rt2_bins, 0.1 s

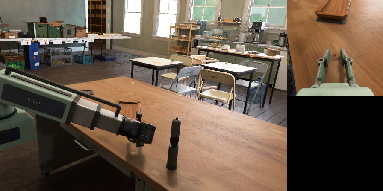R 571 -218 31, 45 72 -53, 85 -52 0, 32. Base. Camera -144 -962 578, 68 67 -31, 71 -70 6

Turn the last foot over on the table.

0 128 128 127 128 128 128 170 128 128 128
